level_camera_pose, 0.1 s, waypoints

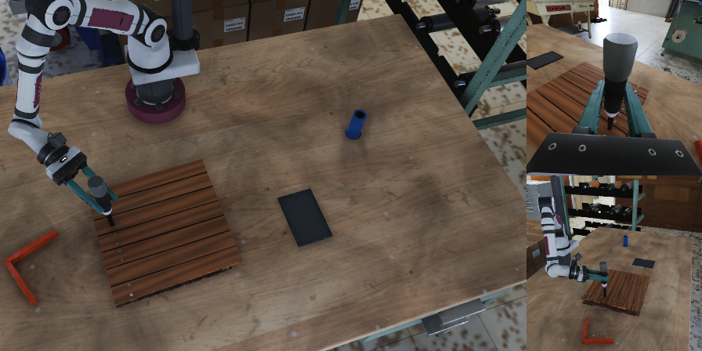R -264 1040 554, 75 31 -58, -61 1 -79, 29. Camera 1210, 7 85 52, 100 -8 0
R434760388575531442439501421029

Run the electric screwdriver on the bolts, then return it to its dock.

R434760388575531442439500421000
